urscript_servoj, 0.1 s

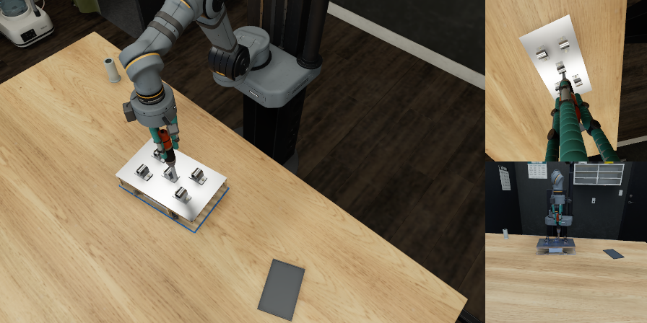R joints -17 5 14 91 -25 90 45, 541 121 235, 0 2 -100, -87 -50 -1, 33. Torso joints 666. Base. Camera 866 693 1080, -42 -38 -83, -67 74 0
servoj([-0.2972, 0.0918, 0.2432, 1.5799, -0.4415, 1.5642, 0.7902])
rq_move(190)
set_torso([0.666])
set_base([0.000, 0.000, 0.0000])

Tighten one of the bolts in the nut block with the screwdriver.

servoj([-0.2981, 0.0926, 0.2481, 1.5848, -0.4374, 1.5550, 0.7933])
rq_move(255)
